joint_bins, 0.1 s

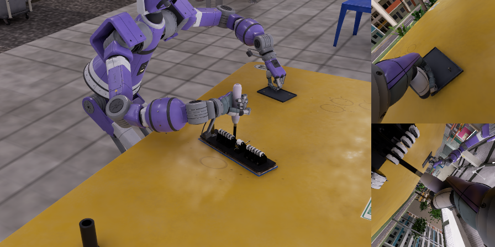R joints 77 45 -29 80 -51 57 20, 658 -176 166, 86 50 -7, -50 86 -5, 0, tips 35 64 102, 21 40 65, 6 39 65, -10 37 58. L joints 82 76 -61 106 76 -44 3, 521 323 -2, 0 0 -100, -90 43 0, 0, tips 17 -41 105, 19 -54 107, 6 -45 62, -10 -43 56. Torso joints 297. Base. Camera 1275 -1522 905, -49 73 -48, 84 54 -3

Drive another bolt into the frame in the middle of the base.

128 128 128 128 128 128 128 0 128 128 128 128 128 128 128 128 128 128 128 128 128 128 128 128 128 128 128 0 128 128 128 128 128 128 128 128 128 128 128 128 128 128 128 128
